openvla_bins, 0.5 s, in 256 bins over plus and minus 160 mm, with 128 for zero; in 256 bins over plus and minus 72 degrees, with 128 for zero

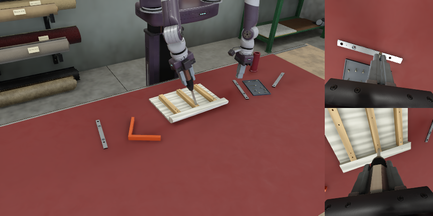R 111 -123 1223, 31 71 64, 83 -53 18, 33. L 400 -169 1473, -9 86 51, -26 -51 82, 2. Base. Camera 1543, 1 -81 -58

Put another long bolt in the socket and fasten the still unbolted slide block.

124 111 114 128 128 128 1 95 128 110 110 103 144 8 128 128 128
